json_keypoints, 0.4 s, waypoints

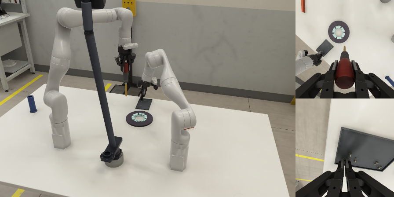R 657 24 30, -6 22 -97, -96 -29 0, 2. L 427 67 352, 0 0 -100, -77 64 0, 34. Camera -1001 -411 991, 85 20 -49, 24 -97 2
{"right": {"points": [664.6, -1.9, 146.8, 667.4, 27.2, 29.8, 646.4, 20.9, 29.8]}, "left": {"points": [426.6, 66.6, 472.3, 406.2, 84.0, 352.2, 447.8, 49.1, 352.4]}}

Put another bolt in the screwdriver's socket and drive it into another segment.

{"right": {"points": [665.2, -7.1, 165.1, 665.0, 28.6, 50.0, 646.6, 19.5, 49.1]}, "left": {"points": [426.5, 66.4, 473.1, 410.0, 80.5, 353.0, 443.9, 52.1, 353.1]}}
